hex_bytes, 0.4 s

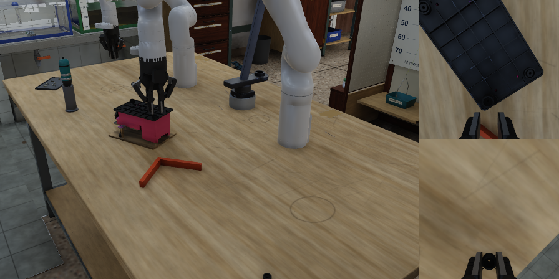R -482 529 1980, 0 100 0, -96 0 27, 15. L -158 441 1088, 0 100 0, 90 0 43, 20. Camera 586, 0 46 89, 100 0 0

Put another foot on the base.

ABD67A79A800800800FEA4798158748077FF672AE1
